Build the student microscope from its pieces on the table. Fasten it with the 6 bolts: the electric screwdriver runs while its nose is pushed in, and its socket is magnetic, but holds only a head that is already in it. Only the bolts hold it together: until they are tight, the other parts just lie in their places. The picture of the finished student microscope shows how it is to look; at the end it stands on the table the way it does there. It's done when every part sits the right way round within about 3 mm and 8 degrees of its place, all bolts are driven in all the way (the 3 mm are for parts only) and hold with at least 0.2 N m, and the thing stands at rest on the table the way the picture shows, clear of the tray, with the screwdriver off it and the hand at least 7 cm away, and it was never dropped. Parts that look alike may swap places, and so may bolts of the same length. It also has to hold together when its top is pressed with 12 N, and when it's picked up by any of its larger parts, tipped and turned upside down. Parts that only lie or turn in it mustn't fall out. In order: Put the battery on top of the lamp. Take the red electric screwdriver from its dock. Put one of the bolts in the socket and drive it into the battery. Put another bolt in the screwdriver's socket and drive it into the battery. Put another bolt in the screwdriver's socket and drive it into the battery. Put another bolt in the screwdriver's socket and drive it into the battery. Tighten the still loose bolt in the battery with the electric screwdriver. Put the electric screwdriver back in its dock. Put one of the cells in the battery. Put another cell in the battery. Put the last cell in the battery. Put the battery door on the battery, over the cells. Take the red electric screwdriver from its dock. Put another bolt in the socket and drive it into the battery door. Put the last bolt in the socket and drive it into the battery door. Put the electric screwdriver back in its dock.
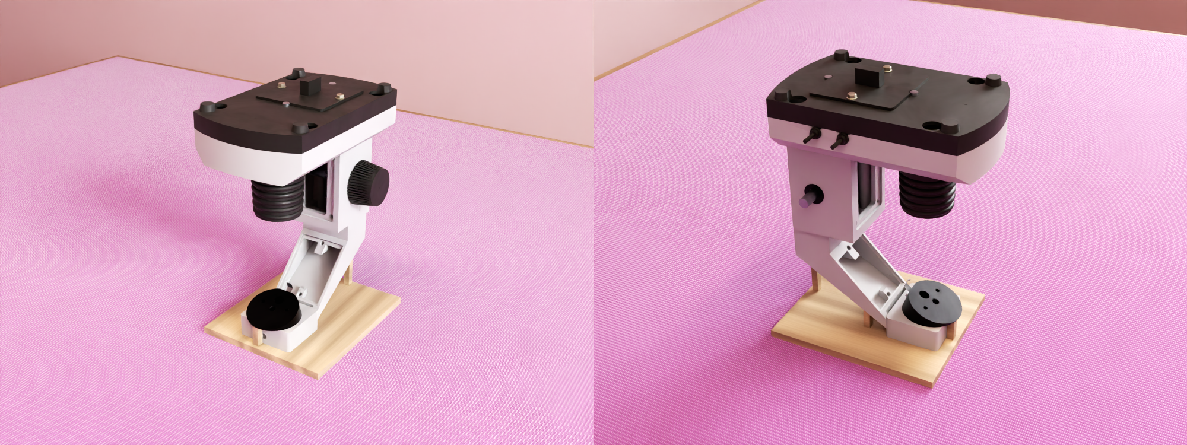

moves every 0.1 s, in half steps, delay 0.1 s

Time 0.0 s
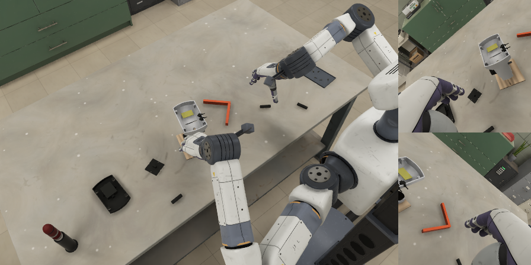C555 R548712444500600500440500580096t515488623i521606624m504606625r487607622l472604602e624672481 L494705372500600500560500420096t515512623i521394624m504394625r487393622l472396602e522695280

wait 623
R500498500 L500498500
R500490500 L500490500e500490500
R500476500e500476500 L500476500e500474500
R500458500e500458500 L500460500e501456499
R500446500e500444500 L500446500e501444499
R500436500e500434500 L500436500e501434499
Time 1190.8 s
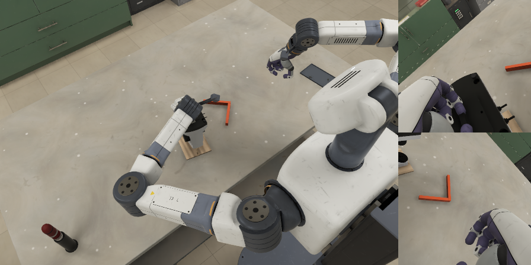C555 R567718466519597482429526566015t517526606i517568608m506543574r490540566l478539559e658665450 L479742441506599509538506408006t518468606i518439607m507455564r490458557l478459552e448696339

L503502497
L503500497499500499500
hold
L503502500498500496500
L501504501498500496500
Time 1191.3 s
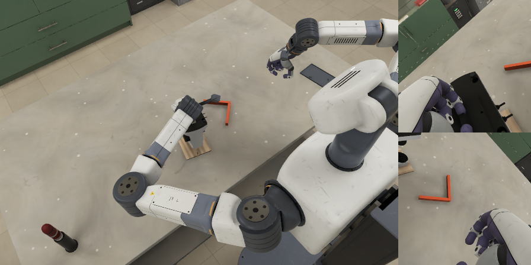C555 R567718466519597482429526566015t517526606i517568608m506543574r490540566l478539559e658665450 L479742440507599508538504408006t518468606i518439607m507455564r490458557l478459552e448696339

L500504500498500493500
L500504500
L499504501498500496500
L499502501
hold
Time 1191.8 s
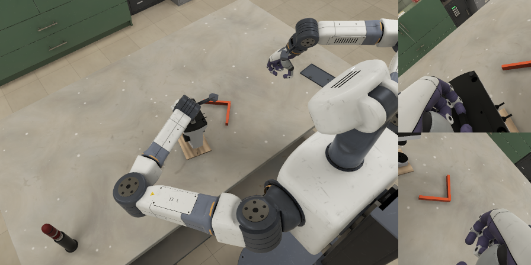C555 R567718466519597482429526566015t517526606i517568608m506543574r490540566l478539559e658665450 L479742441511599506539502408006t518468606i518439607m507455564r490458557l478459552e448697339

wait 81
Lt500499500i500502499
L499500499t500501500i500499500
Lt500503500i500497500
L499498499t500502500i500499500
L500494500t500502500i500498500
L500490500t499506500i499494500m500501504r500500502l500501502
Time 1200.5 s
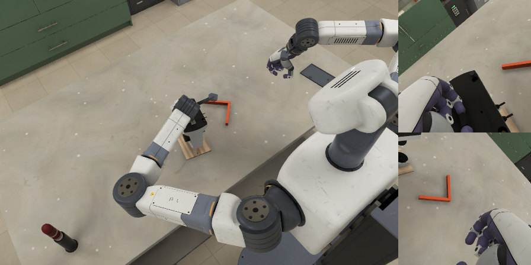C555 R567718466519597482429526566015t517526606i517568608m506543574r490540566l479539559e658665450 L479742440511599506539502408009t518470606i518437607m507455564r489458557l479459552e448696339

L501484501m500500506r500501505l500501504
L500480500m500500506r500501505l500501505
L500472500t500501500m500500506r500501505l500501505
L500468500r501501504e496478502
L500474500
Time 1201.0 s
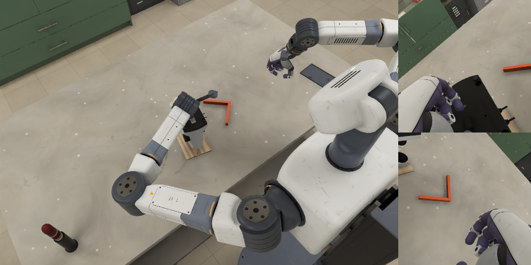C555 R567718466519597482429526566015t517526606i517568608m506543574r490540566l479539559e658665450 L479737440511599507538502408017t517476606i517431607m507456573r490459564l479461559e447694339

hold
Lr500500501
hold
Lm500500501
hold
L500500500
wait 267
L500494500
L500484500
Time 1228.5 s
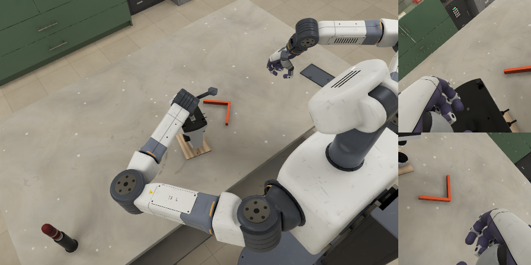C555 R567718466519597482429526566015t517526606i517568608m506543574r490540566l479539559e658665450 L479735440511599506539502408017t517476606i517431607m507456574r490460566l479461559e447692339

L501468501
L501456501
L501450501
L500458500
L500468500
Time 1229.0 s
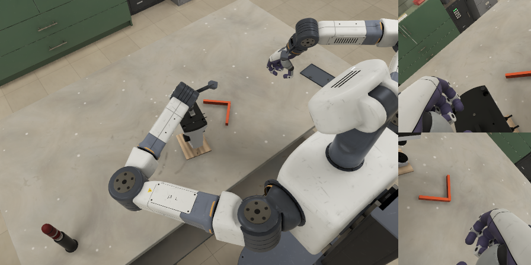C555 R567718466519597482429526566015t517526606i517568608m506543574r490540566l479539559e658665450 L479726441511599507539502408017t517476606i517431607m507456574r490460566l479461559e447688340

hold
hold
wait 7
Lt501499500
Lt515492503i501497500m499499504r500500502
Lt538474500i502493499m499493515r499497511l499499505
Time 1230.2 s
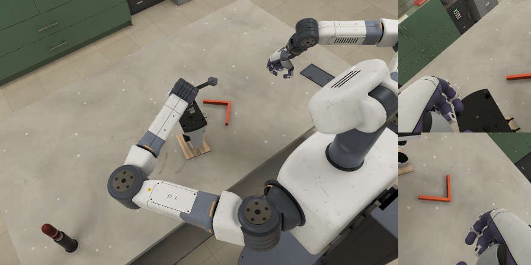C555 R567718466519597482429526566015t517526606i517568608m506543574r490540566l479539559e658665450 L479724440511599506539502408016t520474607i517430607m506456575r490460566l479461559e447688340

Lt547456489i503492498m498476530r498490523l497496513
Lt535444475i504492498m499464531r497475532l493485525
Lt512451471m499469520r498468526l491475525
Lt498469480i503497499r499476515l492476518
Lm500492501r499487506l494487507
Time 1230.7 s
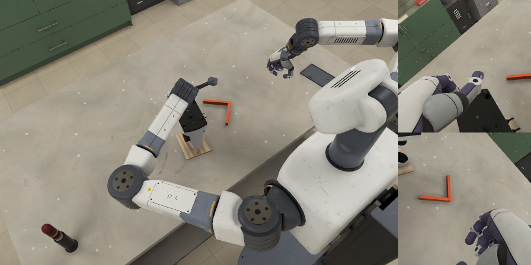C555 R567718466519597482429526566015t517526606i517568608m506543574r490540566l479539559e658665450 L479724440511599506539502408000t568409582i522420605m504419611r487429603l470438589e447688340

Lt496495498r499492503l497493502
Lt498498499l499497500
Lt499500500
Lr500499500
hold
hold
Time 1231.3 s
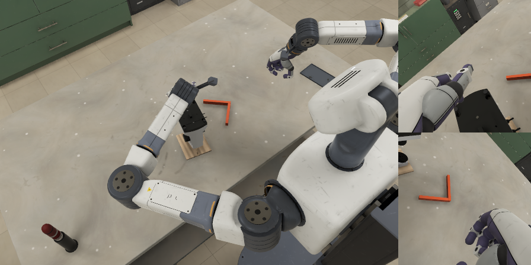C555 R567718466519597482429526566015t517526606i517568608m506543574r490540566l479539559e658665450 L479724440511599506539502408000t564405579i523420604m504416611r486421606l468431591e447688340

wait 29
Le501516501
Le509542505
Le516564509
Le523572510
Le526574513
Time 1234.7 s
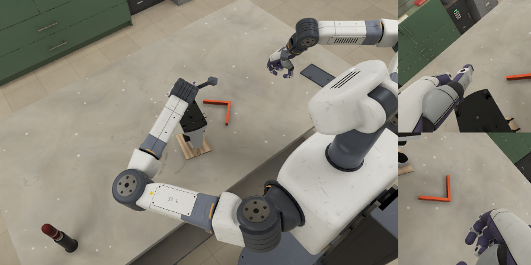C555 R567718466519597482429526566015t517526606i517568608m506543574r490540566l479539559e658665450 L479724441511599506538502408000t564405579i523420604m504416611r486421606l468431591e449697341

L500500500e530574514
Le535572518
Le541568521
Le542562519
hold
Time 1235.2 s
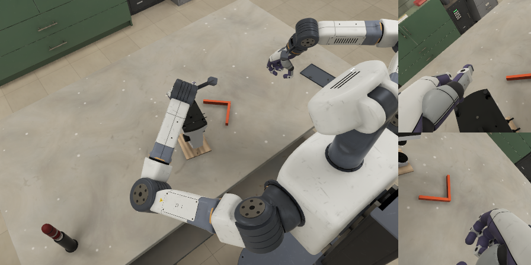C555 R567718466519597482429526566015t517526606i517568608m506543574r490540566l479539559e658666450 L479724441511599506538502408000t564405579i523420604m505416611r486421606l468431591e458714345

hold
L499500501500500500500
hold
hold
hold
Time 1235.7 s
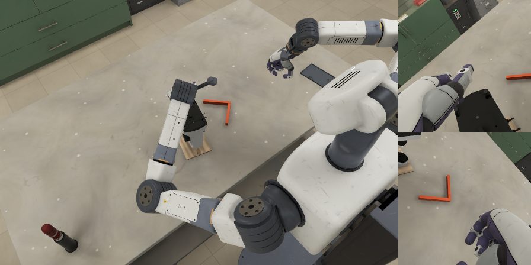C555 R567718466519597482429526566015t517526606i517568608m506543574r490540566l479539559e658665450 L479724441511599506538502408000t564405579i523420604m505416611r486421606l468431591e459716346

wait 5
L493494496501498499500
L478484491501492496500
L454476483504486493500
L431472472505482491500
L409470461508478491500
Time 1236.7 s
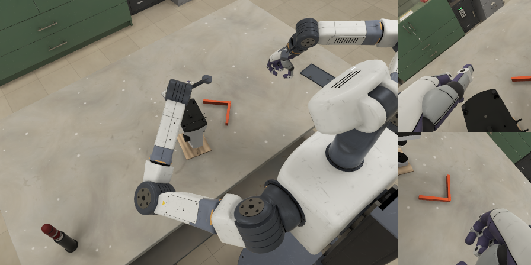C555 R567718466519597482429526566015t517526606i517568608m506543574r490540566l479539559e658665450 L472720438514598509546502411000t564405579i523420604m505416611r486421606l468431591e457715342

L401470454511478491500
L397470450511480491500
L394476447510482492500
L394478447511484494500
L392482446511484494500
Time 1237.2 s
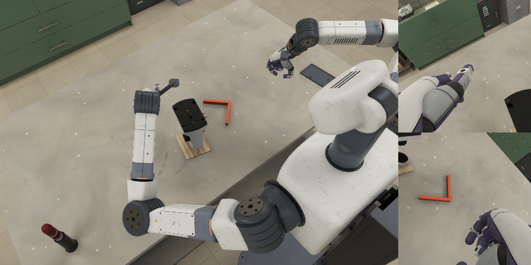C555 R567718466519597482429526566015t517526606i517568608m506543574r490540566l479539559e659665450 L447713427519596521560505420000t564405579i523420604m505416611r486421606l468431591e451713327

L394482445512484495500
L395484446511486497500
L397486444512486495500
L398486443512486495500
L398490437514484496500
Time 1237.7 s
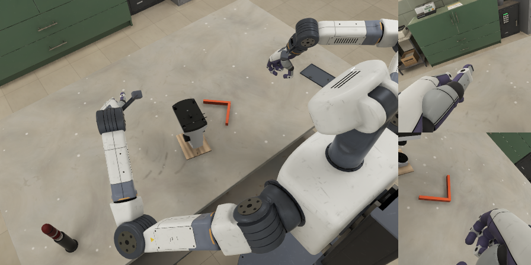C555 R567718466519597482429526566015t517526606i517568608m506543574r490540566l479539559e659665450 L422709414520592532569510428000t564405579i523420604m505416611r486421606l468431591e448712313

L397492435514484496500
L397498432515486495500
L399500430517486496500
L401504430517486496500
L404508427517486496500
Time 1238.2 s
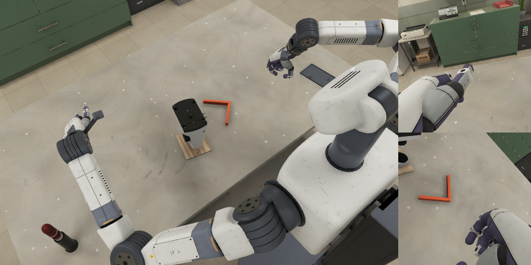C555 R567718466519597482429526566015t517526606i517568608m506543574r490540566l479539559e659665450 L398708399519587546577516439000t564405579i523420604m505416611r486421606l468431591e448711301

L408510425520486496500
L408512423521484495500
L412516421522484496500
L415520418524484495500
L421528415527484494500
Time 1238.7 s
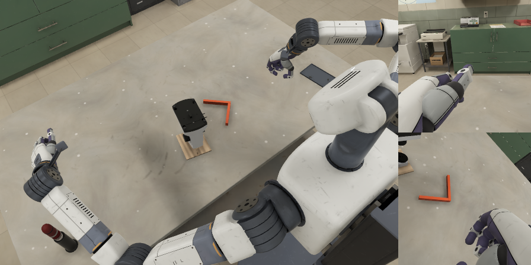C555 R567718466519597482429526566015t517526606i517568608m506543574r490540566l479539559e659665450 L376711381516576563585522452000t564405579i523420604m505416611r486421606l468431591e450712294

L426534409528484493500
L433542404529482494500
L438546401532482494500
L445552402536482492500
L452560403541482491500
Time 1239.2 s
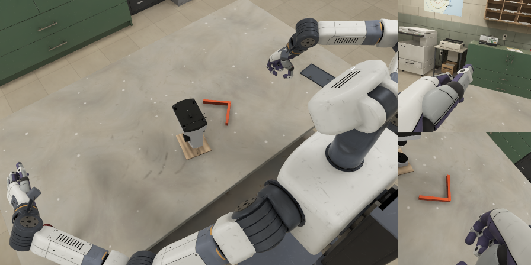C555 R567718466519597482429526566015t517526606i517568608m506543574r490540566l479539559e659665450 L359720359509556582592527471000t564405579i523420604m505416611r486421606l468431591e454718291

L464568403546480488500
L478576405550480486500
L494580411554480484500
L507582420557480484500
L517576437557482484500
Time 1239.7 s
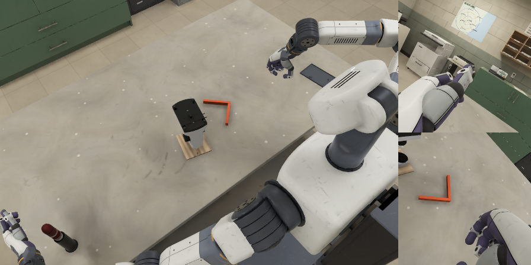C555 R567718466519597482429526566015t517526606i517568608m506543574r490540566l479539559e659665450 L354736337498517599597523498000t564405579i523420604m505416611r486421606l468431591e459727294

L523566456557484484500
L524550476547490486500
L525538490531494490500
L517520499515498495500
hold
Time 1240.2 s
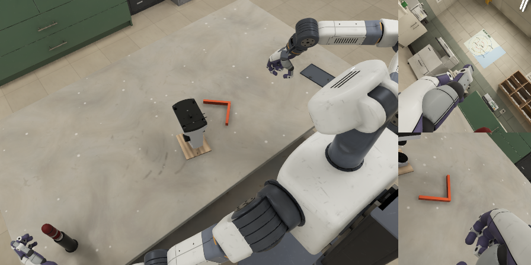C555 R567718466519597482429526566015t517526606i517568608m506543574r490540566l479539559e658665450 L359747331490485598599511512000t564405579i523420604m505416611r486421606l468431591e464734298

hold
L500498500500500500500
hold
hold
hold
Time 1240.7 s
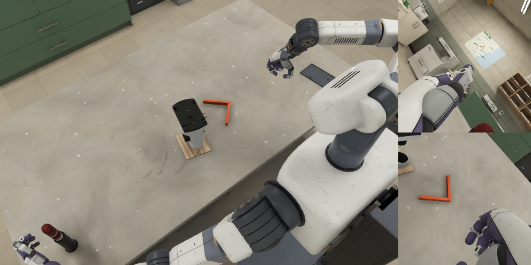C555 R567718466519597482429526566015t517526606i517568608m506543574r490540566l479539559e658665450 L359747331490484598599511512000t564405579i523420604m505416611r486421606l468431591e464734298

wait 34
L501500501
L505500515
L510498531
L519498544
L527496548
L533498544e549544509
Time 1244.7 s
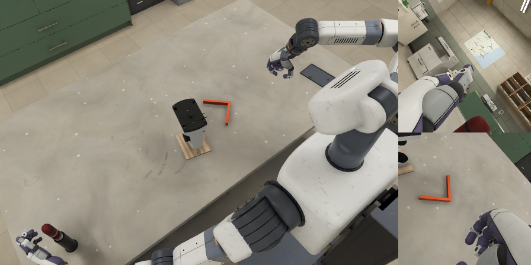C555 R567718466519597482430526566015t517526606i517568608m506543574r490540566l479539559e658665450 L362746337490484598599511512000t564405579i523420604m505416611r486421606l468431591e470740301

L534500534
L532502521
L528502514
L525502509
L523504507
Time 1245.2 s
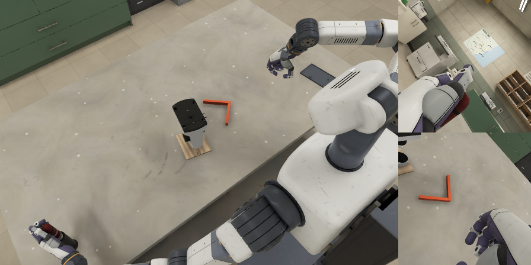C555 R567718466519597482429526566015t517526606i517568608m506543574r490540566l479539559e658666450 L369746343490484598599511512000t564405579i523420604m505416611r486421606l468431591e479748302

L514500505
hold
L503502503501500499500
Li499513493m500514493r501513493
Lm500515493r501514492
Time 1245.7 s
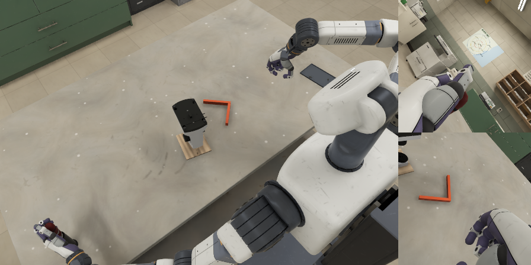C555 R567718466519597482429526566015t517526606i517568608m506543574r490540566l479539559e658666450 L372746343490484598599511512000t564405579i523420604m505416610r486422606l468431591e481749302

L502502504i499519485m500522483r501520484
L499502507i500503498m500503498r500503498l500505496
L498500509t499499500i500503498m501503497r500503498
L495498509t497498500i500503497m501503497r500503497l501505497
L492498512t495497499i500504496m500504496r500504496l501504498
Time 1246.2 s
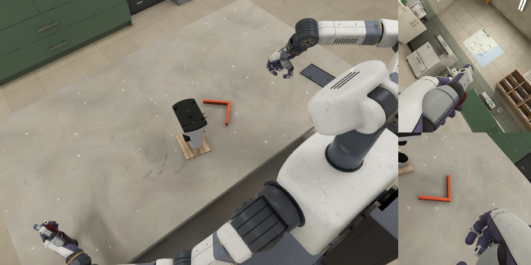C555 R567718466519597482429526566015t517526606i517568608m506543574r490540566l479539559e658666450 L371746344489484598599511513000t564404580i522436595m505434600r487438595l468434587e481748302

L489498512i500504496m500505495r500504496l501504498
L492498512t498499500i500504496m500504495r501503496l500504498
L493498510t502501501l500503498
L495498509t503502501i500503496m500503497r500502497
L496498507i500503497m500503497r500502497
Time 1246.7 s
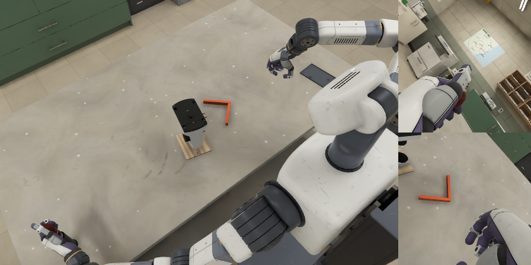C555 R567718466519597482429526566015t517526606i517568608m506543574r490540566l479539559e658666450 L369746345489485598599511513000t563403579i522442591m505442591r488445588l469440584e479747303

Li500503497m500502496r500502497l500502499
Li500503497m500502496r500502497
Li500502497m500502496r500502497
Li500502497r500502497l501501499
Li500502497m500502496r500502497l501501499
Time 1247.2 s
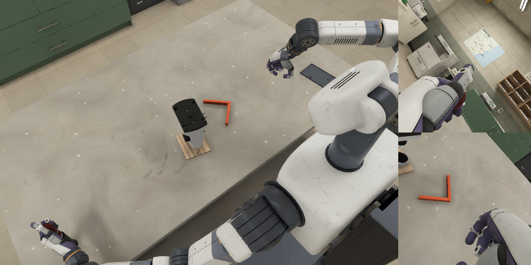C555 R567718466519597482430526566015t517526606i517568608m506543574r490540566l479539559e658666450 L369746345489484598599511513000t565405579i522446589m505445587r488448584l469442583e478747303

Li500502497m500502496
Li500502497r500502497l500501499
Li500502497m500502496l500501499
Li500502497r500502497
L500490503i500502497m500502496l500501499
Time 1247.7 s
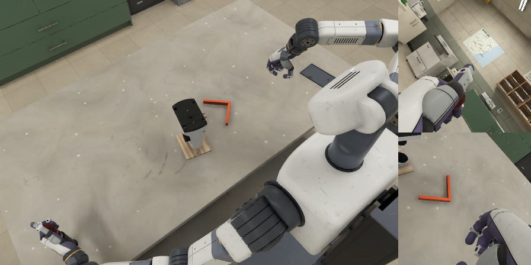C555 R567718466519597482430526566015t517526606i517568608m506543574r490540566l479539559e658666450 L369746345489484598599511512000t566405579i522448587m505448585r488450582l470443582e478747303

L497476506i500502496
L495454506m500502496r500501497l500501499
L494434503i500502496r500501497l500501499
L494424497m500502496r500501497
L494420497r500501497l500501499
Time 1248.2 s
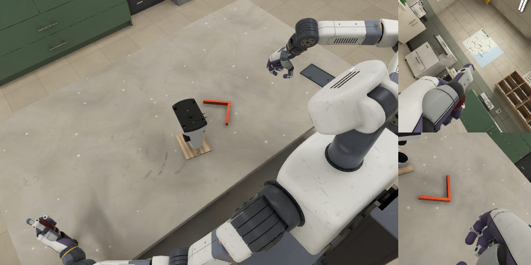C555 R567718466519597482430526566015t517526606i517568608m506543574r490540566l479539559e658666450 L368737346489483598599510512000t566405579i522450585m505450584r488452581l470444580e478747301

L496418499i500502496r500501497
L500418500m500501496r500501497l500501499e494486462
L503426500m500501496r500501497
L503440500i500502496m500501496r500501497l500501499
L500462500m500501496r500501497
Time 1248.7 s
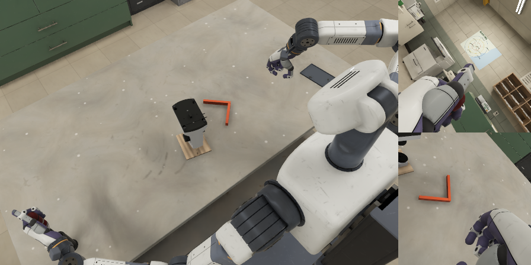C555 R567718466519597482429526566015t517526606i517568608m506543574r490540566l479539559e658665450 L367719346489483598599510512000t566405579i522452584m505452583r488454580l470445579e477744294

L499480501m500501496r500501497
Li500502496m500501496r500501497l501501499
L500498500
Lm500501496r500501497
Lm500501495l500501499
